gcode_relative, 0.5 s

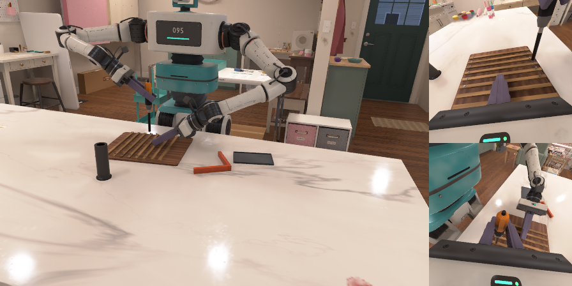R 292 -53 177, -26 74 -62, 94 33 0, 27. L 398 12 31, 13 -84 -53, -99 -15 0, 0. Base. Camera 1454 561 495, -89 -26 -37, -30 95 4

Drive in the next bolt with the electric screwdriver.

T1 G91 G1 X0.0 Y0.9 Z-1.5 A0.0 B0.0 C0.0 S0.0
